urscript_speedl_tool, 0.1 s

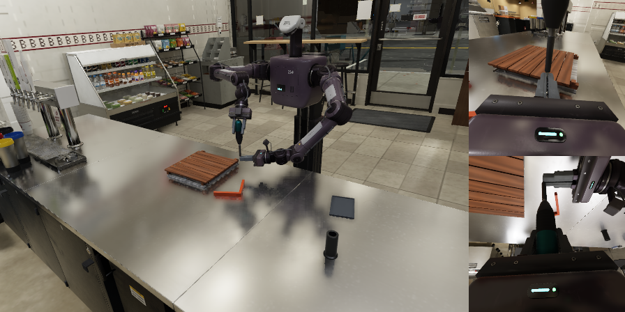R -11 509 1401, -17 82 -55, 96 0 -30, 36. L 2 663 1409, -95 13 30, 30 0 95, 1. Base. Camera 751, -2 42 91, 100 6 0

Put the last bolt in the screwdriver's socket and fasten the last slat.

speedl(in_tool([-0.006, -0.003, -0.010, 0.00, 0.00, 0.00]), a=5) # right
rq_move(194) # right
speedl(in_tool([0.000, 0.000, 0.000, 0.00, 0.00, 0.00]), a=5) # left
rq_move(255) # left
set_base([0.000, 0.000, 0.00])
